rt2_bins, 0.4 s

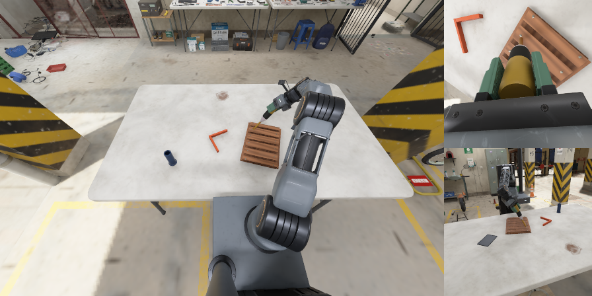R 642 -136 204, 24 50 -84, 47 -81 -35, 37. Base. Camera 11 164 773, 55 -2 -83, -3 -100 0

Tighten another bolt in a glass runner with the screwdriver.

0 120 142 142 113 129 128 180 128 128 128
